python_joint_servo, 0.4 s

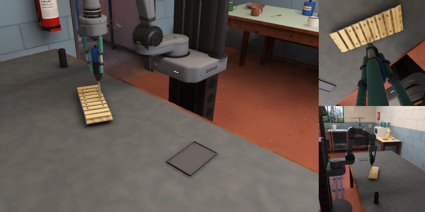R joints 6 -5 1 114 -22 77 -21, 482 -24 171, 0 0 -100, -4 -100 0, 34. Torso joints 627. Base. Camera 1081 915 612, -62 -61 -49, -71 71 1
arm.servo_j([0.109, -0.082, 0.009, 1.988, -0.376, 1.346, -0.373])
arm.gripper.move(0.034)
torso.move(0.627)
base.move(0.000, 0.000, 0.000)

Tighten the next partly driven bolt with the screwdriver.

arm.servo_j([0.109, -0.080, 0.015, 2.003, -0.365, 1.320, -0.367])
arm.gripper.move(0.020)
